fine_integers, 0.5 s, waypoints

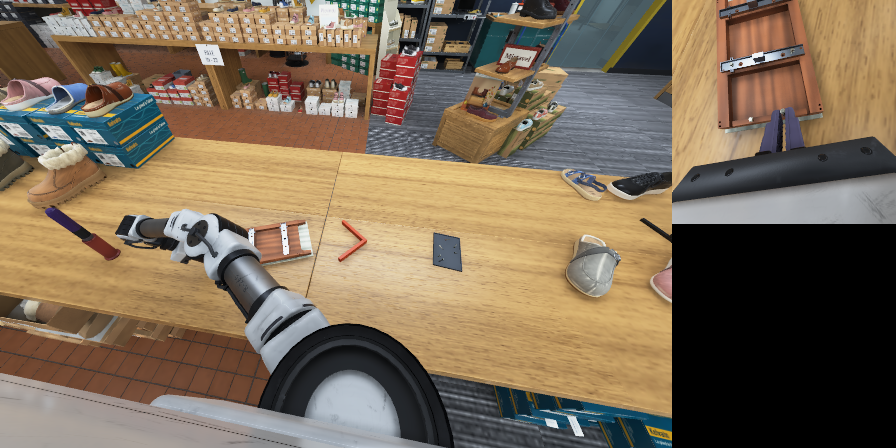R 594 480 48, 24 -60 -76, -92 -40 2, 6. Base. Head 9 50. Camera 246 12 696, 64 10 -77, 16 -99 0
59392,47983,4816,22041,-14318,7907,614,0,0,0,1565,8715

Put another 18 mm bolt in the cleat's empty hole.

59402,47980,4529,22044,-14314,7910,16,2,21,1,1556,8712
